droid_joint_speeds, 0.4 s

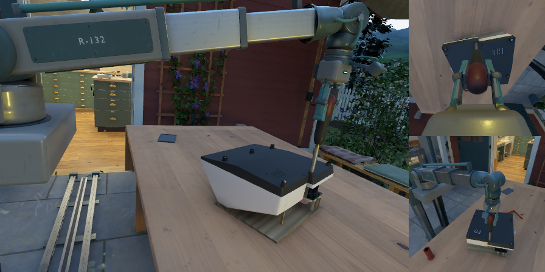R joints 8 101 146 146 -1 -102 -114, 778 -103 1080, -1 -2 -100, -96 -27 1, 33. Torso joints 668. Base. Camera 261 -583 1163, 35 90 -26, 94 -33 10

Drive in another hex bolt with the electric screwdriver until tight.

[0.00, 0.00, -0.001, -0.001, 0.00, 0.00, 0.00, 0.84, 0.000, 0.000, 0.000, 0.000]
